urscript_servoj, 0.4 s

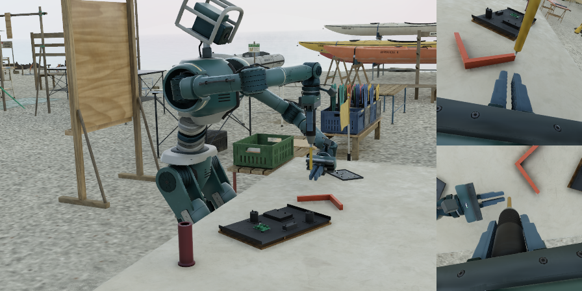R joints 97 15 -90 87 -83 92 69, 463 -10 1021, 1 0 -100, 6 -100 0, 36. L joints 50 34 -80 74 -35 47 -101, 465 20 822, -3 -95 -32, -100 3 2, 9. Torso joints 403. Base. Camera 1062 -1982 1379, -44 88 -20, 90 44 -3
servoj([1.6998, 0.2624, -1.5749, 1.5267, -1.4544, 1.6016, 1.1996]) # right
rq_move(170) # right
servoj([0.8695, 0.6004, -1.3978, 1.2869, -0.6034, 0.8172, -1.7618]) # left
rq_move(235) # left
set_torso([0.403])
set_base([0.000, 0.000, 0.0000])

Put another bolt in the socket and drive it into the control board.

servoj([1.6963, 0.4615, -1.5821, 1.6582, -1.4607, 1.6038, 1.2734]) # right
rq_move(254) # right
servoj([1.0940, 0.7397, -1.6121, 1.3777, -0.7632, 0.8074, -1.3355]) # left
rq_move(233) # left
